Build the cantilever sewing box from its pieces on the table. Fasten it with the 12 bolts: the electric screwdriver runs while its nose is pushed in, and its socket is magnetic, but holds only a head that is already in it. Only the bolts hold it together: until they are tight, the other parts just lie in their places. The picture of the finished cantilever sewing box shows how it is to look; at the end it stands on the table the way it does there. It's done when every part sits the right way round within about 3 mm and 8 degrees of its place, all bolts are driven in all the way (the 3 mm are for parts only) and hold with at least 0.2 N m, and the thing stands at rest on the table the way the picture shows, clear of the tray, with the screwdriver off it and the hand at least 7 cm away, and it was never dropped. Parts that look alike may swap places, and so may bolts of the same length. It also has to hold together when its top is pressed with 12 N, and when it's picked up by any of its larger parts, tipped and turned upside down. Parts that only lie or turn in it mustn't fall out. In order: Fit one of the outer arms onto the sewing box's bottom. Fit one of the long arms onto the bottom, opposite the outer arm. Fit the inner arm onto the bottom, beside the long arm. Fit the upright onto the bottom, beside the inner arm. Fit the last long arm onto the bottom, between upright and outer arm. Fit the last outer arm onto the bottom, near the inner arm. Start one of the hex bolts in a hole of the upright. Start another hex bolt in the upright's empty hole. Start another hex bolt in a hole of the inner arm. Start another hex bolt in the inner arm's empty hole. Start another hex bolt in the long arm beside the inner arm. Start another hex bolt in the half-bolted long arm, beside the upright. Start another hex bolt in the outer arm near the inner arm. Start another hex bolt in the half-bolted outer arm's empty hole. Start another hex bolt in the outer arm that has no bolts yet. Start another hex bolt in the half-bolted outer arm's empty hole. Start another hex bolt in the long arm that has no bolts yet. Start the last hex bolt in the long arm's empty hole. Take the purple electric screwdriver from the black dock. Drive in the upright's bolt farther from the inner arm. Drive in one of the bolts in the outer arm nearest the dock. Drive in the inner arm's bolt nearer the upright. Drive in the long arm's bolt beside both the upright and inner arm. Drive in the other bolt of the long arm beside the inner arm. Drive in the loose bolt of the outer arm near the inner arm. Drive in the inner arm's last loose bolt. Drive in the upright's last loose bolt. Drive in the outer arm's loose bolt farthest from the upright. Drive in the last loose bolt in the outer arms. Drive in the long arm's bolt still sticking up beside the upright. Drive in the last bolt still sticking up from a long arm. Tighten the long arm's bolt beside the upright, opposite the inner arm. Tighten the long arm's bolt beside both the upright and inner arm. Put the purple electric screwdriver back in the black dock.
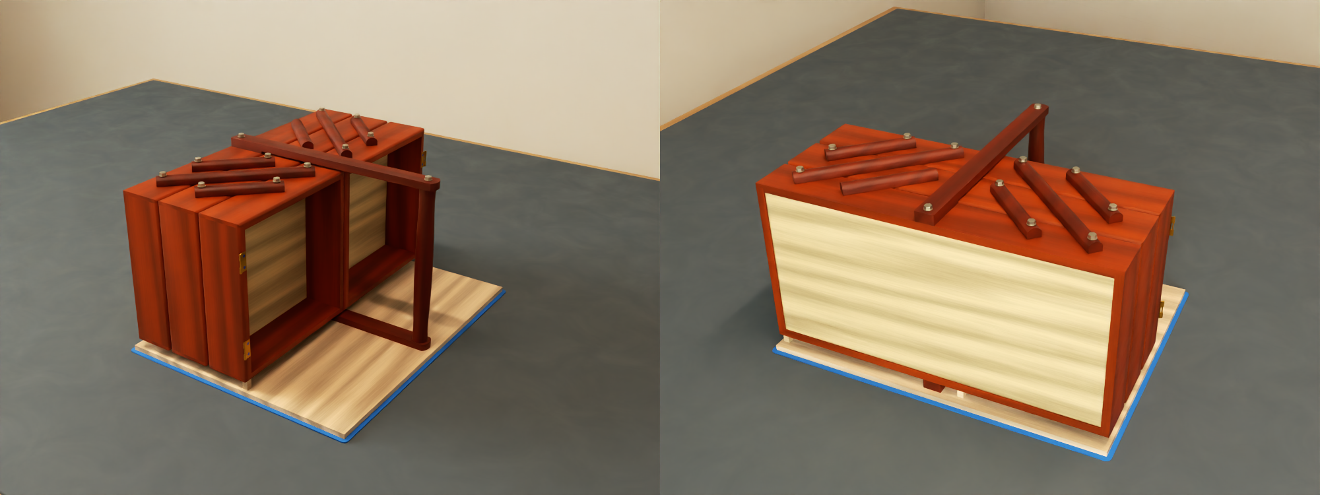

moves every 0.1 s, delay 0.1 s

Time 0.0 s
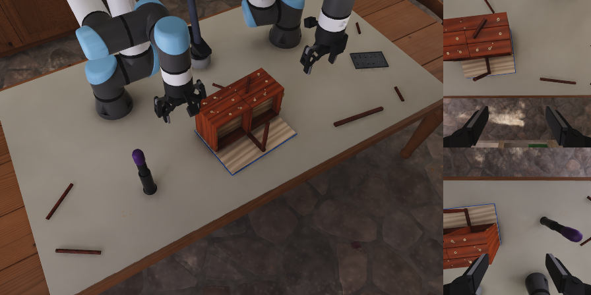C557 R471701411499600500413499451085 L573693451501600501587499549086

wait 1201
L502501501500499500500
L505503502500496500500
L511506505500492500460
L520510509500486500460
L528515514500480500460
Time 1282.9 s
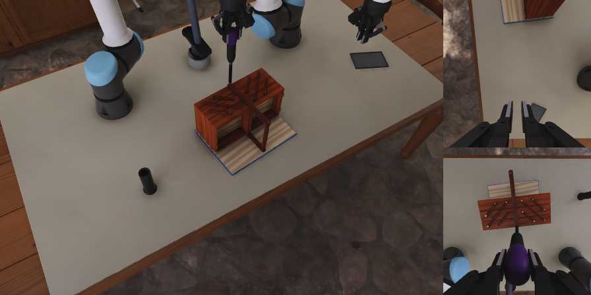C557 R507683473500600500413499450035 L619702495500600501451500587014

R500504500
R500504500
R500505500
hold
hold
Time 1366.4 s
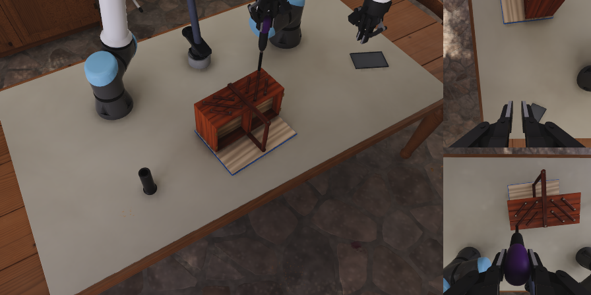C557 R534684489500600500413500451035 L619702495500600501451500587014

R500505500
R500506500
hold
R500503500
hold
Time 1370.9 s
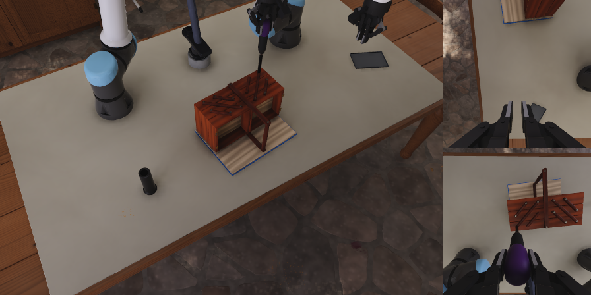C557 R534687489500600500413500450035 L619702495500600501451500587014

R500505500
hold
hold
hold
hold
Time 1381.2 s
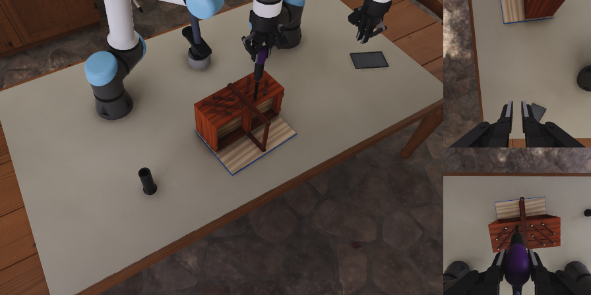C557 R529687457500600500413500450035 L619702495500600501451500587014

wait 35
R500502500
R500500500
R500495500
R499491500
R495488496
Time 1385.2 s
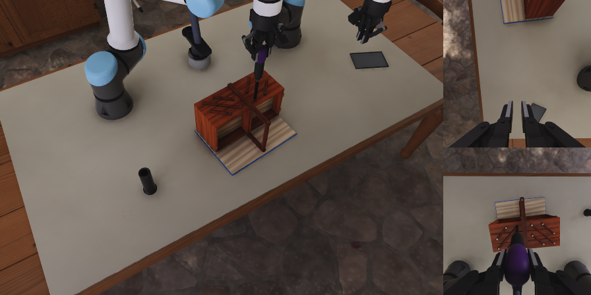C557 R529685457500600500413500450035 L619702495500600501451500587014

R489488491
R482492486
R476495483
R477500484
R482502487
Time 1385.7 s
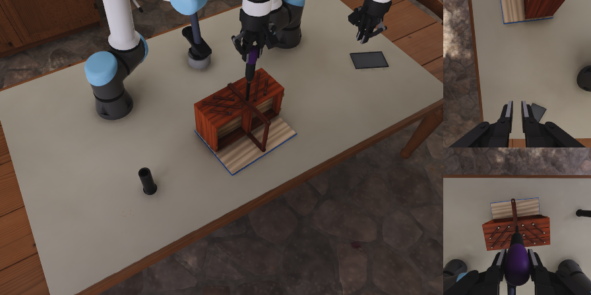C557 R519682450500600500413500450035 L619702495500600501451500587014

R490504492
R496504497
R499503499
R500502500
hold
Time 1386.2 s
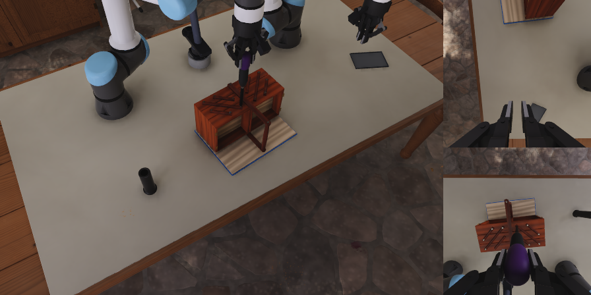C557 R516684447500600500413500450035 L619702495500600501451500587014

hold
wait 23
R500501500
R500503500
R500505500
R500504500
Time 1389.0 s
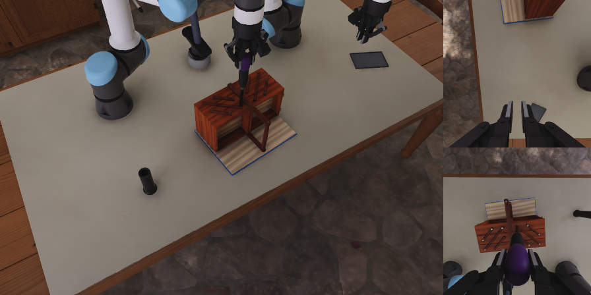C557 R516685448500600500413500450035 L619702495500600501451500587014

R500504500
R500504500
R500502500
R500503500
R500504500
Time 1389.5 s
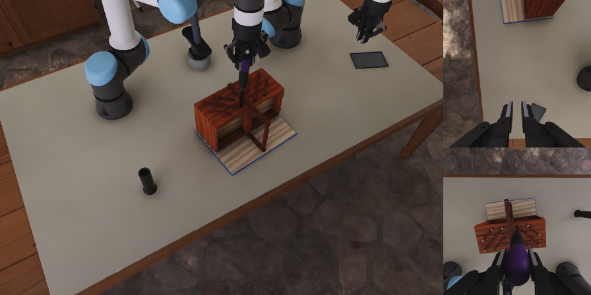C557 R516686448500600500413500450035 L619702495500600501451500587014

hold
hold
R500504500
hold
hold
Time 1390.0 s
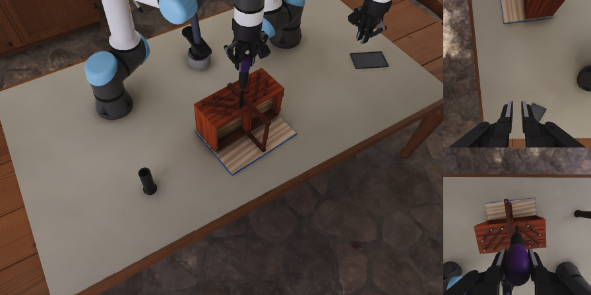C557 R516687448500600500413500450035 L619702495500600501451500587014

hold
R500504500
hold
hold
R500504500
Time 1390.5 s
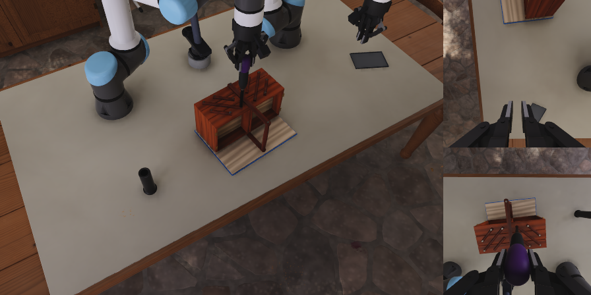C557 R516687448500600500413500450035 L619702495500600501451500587014

hold
hold
hold
hold
hold
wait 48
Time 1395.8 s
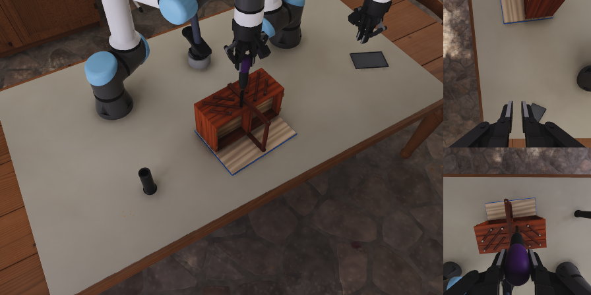C557 R516687448500600500413500450035 L619702495500600501451500587014

hold
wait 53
R500503500
R500501500
R499498500
R498495499
